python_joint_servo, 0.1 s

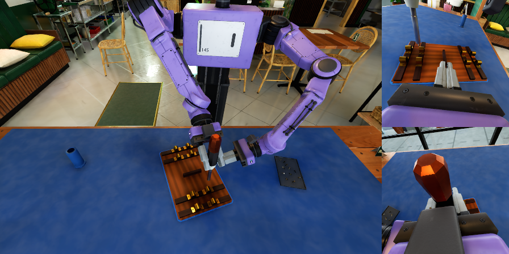R joints 117 5 33 91 7 34 -54, 670 -7 197, 80 33 -50, 38 -93 0, 35. L joints 73 37 67 78 22 -33 63, 560 29 74, 23 -90 -36, -97 -25 1, 4. Torso joints 771. Base. Camera 989 -58 634, -74 -5 -68, -9 100 2
right.servo_j([2.037, 0.084, 0.574, 1.585, 0.118, 0.596, -0.943])
right.gripper.move(0.035)
left.servo_j([1.280, 0.641, 1.161, 1.368, 0.385, -0.576, 1.104])
left.gripper.move(0.004)
torso.move(0.771)
base.move(0.000, 0.000, 0.000)

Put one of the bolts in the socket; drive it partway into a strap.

right.servo_j([1.895, 0.101, 0.587, 1.335, 0.068, 0.409, -0.914])
right.gripper.move(0.026)
left.servo_j([1.341, 0.505, 1.072, 1.256, 0.352, -0.520, 1.192])
left.gripper.move(0.007)
